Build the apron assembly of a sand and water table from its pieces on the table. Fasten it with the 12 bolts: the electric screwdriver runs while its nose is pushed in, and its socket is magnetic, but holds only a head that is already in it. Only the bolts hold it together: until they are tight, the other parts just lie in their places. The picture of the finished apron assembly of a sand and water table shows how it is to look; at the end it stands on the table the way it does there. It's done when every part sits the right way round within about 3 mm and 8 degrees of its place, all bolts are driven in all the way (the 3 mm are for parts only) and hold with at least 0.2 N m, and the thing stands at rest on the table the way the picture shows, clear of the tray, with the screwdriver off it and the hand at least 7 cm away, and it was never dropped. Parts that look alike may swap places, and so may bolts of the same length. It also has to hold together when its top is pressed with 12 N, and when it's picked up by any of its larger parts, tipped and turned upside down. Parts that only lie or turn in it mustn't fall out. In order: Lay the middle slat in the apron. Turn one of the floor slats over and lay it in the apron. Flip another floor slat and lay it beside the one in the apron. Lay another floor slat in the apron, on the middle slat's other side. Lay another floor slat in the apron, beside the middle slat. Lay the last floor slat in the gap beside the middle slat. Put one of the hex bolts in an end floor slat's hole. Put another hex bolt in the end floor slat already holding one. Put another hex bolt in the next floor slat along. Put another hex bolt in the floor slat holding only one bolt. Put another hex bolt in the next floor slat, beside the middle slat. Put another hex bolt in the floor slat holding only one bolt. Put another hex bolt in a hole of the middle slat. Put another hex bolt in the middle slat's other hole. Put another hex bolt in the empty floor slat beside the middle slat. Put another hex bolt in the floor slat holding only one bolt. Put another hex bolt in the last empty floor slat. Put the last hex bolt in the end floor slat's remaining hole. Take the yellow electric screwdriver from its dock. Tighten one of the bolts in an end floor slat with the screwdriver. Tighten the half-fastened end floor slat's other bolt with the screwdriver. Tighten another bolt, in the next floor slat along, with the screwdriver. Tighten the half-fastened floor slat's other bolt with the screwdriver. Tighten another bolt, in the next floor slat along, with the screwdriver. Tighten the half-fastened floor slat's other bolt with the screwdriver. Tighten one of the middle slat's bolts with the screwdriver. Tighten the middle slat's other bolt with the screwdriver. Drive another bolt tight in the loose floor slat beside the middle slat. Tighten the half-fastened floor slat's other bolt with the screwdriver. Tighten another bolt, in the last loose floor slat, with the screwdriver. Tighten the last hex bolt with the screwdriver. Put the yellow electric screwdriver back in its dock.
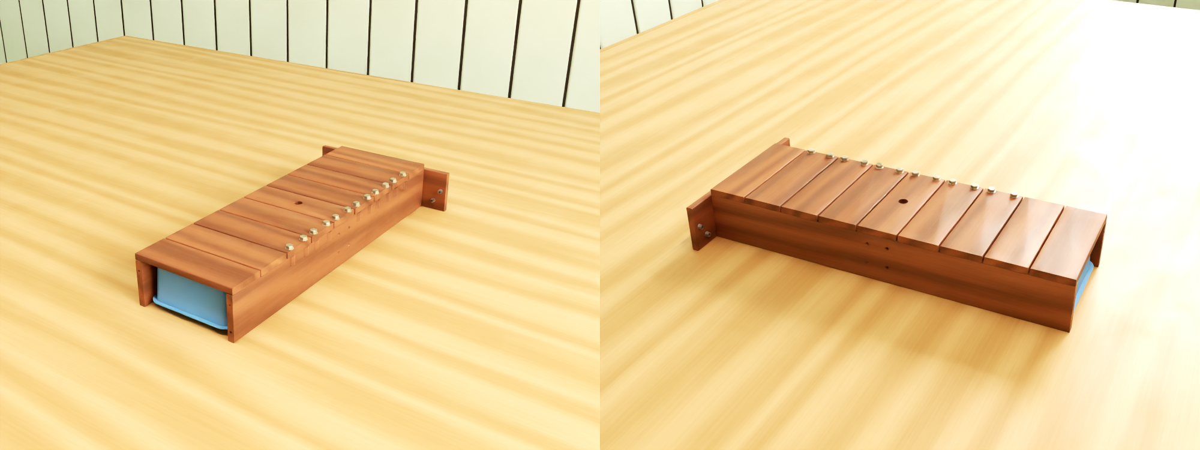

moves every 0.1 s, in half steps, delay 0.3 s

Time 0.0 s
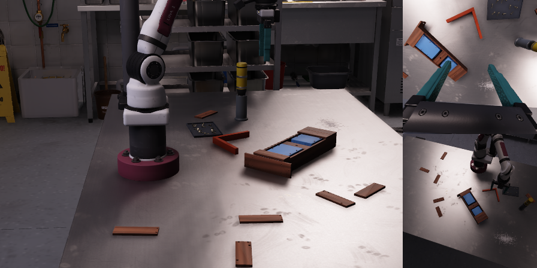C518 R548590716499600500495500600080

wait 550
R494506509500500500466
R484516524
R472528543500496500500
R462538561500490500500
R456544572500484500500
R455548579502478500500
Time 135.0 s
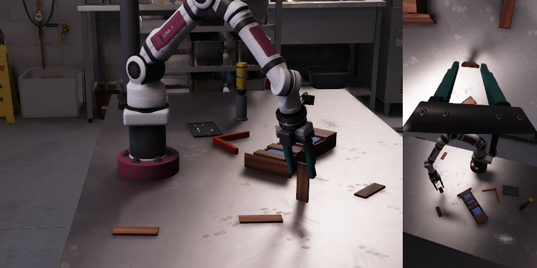C518 R561638601526592528573500432046

R500500498525500474500
R500500498520500479500
R500500500512500489500
R500500500505500495500
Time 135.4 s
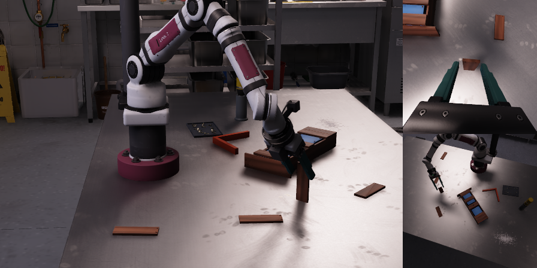C518 R560638600544576548573500432046

hold
hold
hold
hold
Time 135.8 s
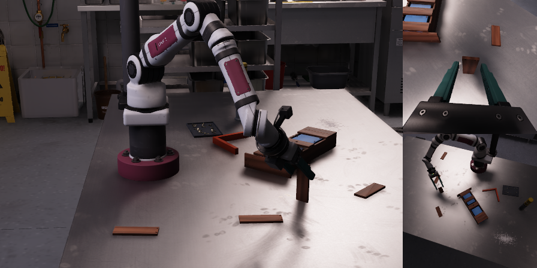C518 R560638600551566555573500432046

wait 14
R500500500500500500497
hold
hold
R500500500500500500497
hold
R500500500500500500497
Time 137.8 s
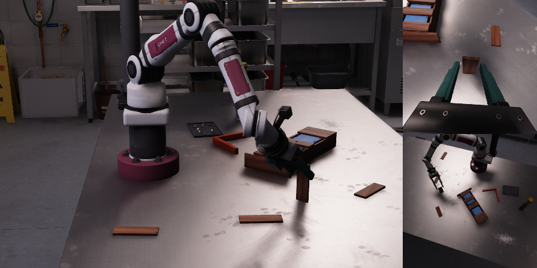C518 R560638600551566555573500432043

hold
R500500500500500500497
hold
R500500500500500500497
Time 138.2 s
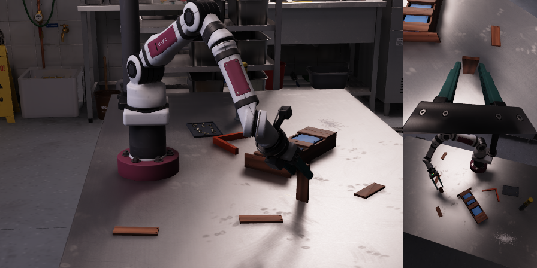C518 R560638600551566555573500432037

hold
R500500500500500500497
hold
hold
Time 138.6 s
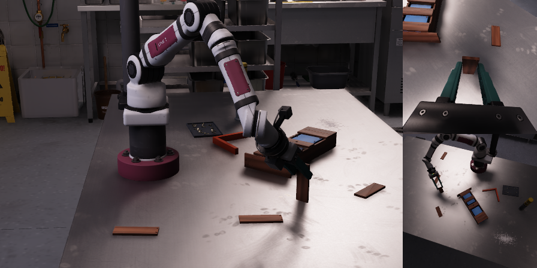C518 R560638600551566555573500432032

hold
R499488506498498500500
R501472514496496501500
R503468536485488499500
R504478560471478498500
R503486575459468498500
R503492573451460498500
R502496569447456499500
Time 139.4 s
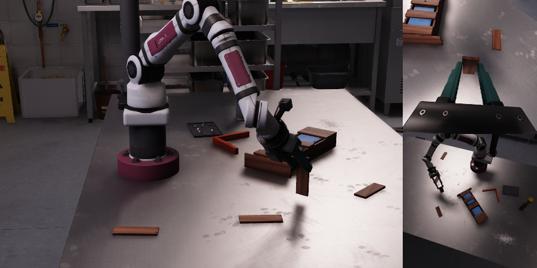C518 R560634604549569553575497434032

R502498567444454497500
R499500566444456497500
R497502566444456497500
R495502566447456499500
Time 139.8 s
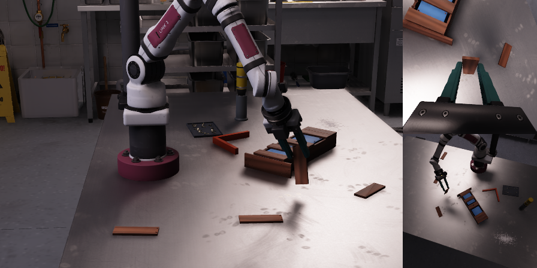C518 R561632618539583539589477461032

R493500565447456499500
R491498555454464497500
R492498542467472497500
R494498532475480499500
